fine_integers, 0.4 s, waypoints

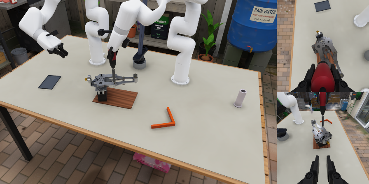R 418 -322 261, 0 85 -53, 100 0 0, 18. L 417 10 325, 0 -37 -93, -100 0 0, 37. Camera 1285 499 881, -72 -28 -64, -37 93 0
41795,-32206,26124,-16085,-16099,-8908,1799,41681,997,32454,20118,-20151,3933,3698

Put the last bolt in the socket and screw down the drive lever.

41787,-32212,26128,-16092,-16101,-8899,1800,41665,1044,31988,20142,-20175,3864,2797
